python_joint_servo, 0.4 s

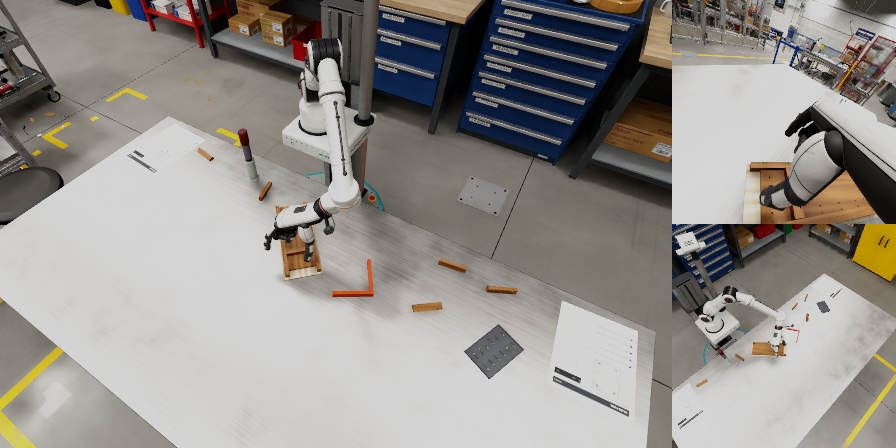R joints -41 41 89 -75 82 121, 651 263 847, 29 -6 -95, 31 -94 15, 76, tips 22 0 177, 21 134 178, 8 62 105, -14 57 94, -31 55 85. Torso joints 467. Base. Camera 1157 757 1847, -53 -33 -78, -52 86 0
arm.servo_j([-0.715, 0.707, 1.548, -1.317, 1.427, 2.120])
arm.gripper.move(0.076)
arm.move_thumb(0.022, 0.000, 0.177)
arm.move_index(0.021, 0.134, 0.178)
arm.move_middle(0.008, 0.062, 0.105)
arm.move_ring(-0.014, 0.057, 0.094)
arm.move_little(-0.031, 0.055, 0.085)
torso.move(0.467)
base.move(0.000, 0.000, 0.000)

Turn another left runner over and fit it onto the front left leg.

arm.servo_j([-0.655, 0.539, 1.778, -1.357, 1.252, 2.000])
arm.gripper.move(0.080)
arm.move_thumb(0.021, -0.002, 0.177)
arm.move_index(0.022, 0.135, 0.178)
arm.move_middle(0.008, 0.062, 0.106)
arm.move_ring(-0.014, 0.058, 0.093)
arm.move_little(-0.030, 0.055, 0.085)
